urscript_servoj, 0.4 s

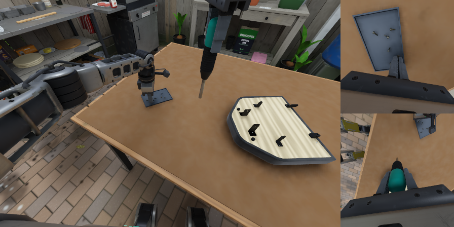R joints 126 20 -107 81 -56 93 -47, 455 -72 352, 0 0 -100, 97 24 0, 35. L joints 75 13 -87 44 -99 78 -53, 585 134 25, 0 -1 -100, -100 -10 0, 2. Torso joints 376. Base. Head 4 50. Camera 117 5 485, 64 4 -77, 7 -100 0
servoj([2.2057, 0.3430, -1.8635, 1.4125, -0.9773, 1.6177, -0.8177]) # right
rq_move(174) # right
servoj([1.3027, 0.2200, -1.5181, 0.7617, -1.7352, 1.3699, -0.9215]) # left
rq_move(251) # left
set_torso([0.376])
set_base([0.000, 0.000, 0.0000])
set_head([0.0688, 0.8733])

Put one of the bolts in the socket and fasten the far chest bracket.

servoj([2.1608, 0.3516, -1.8807, 1.3137, -1.0185, 1.6349, -0.9187]) # right
rq_move(197) # right
servoj([1.2712, 0.3421, -1.3740, 1.0219, -1.6228, 1.2548, -0.8345]) # left
rq_move(255) # left
set_base([0.000, 0.000, 0.0004])
set_head([0.0669, 0.8733])
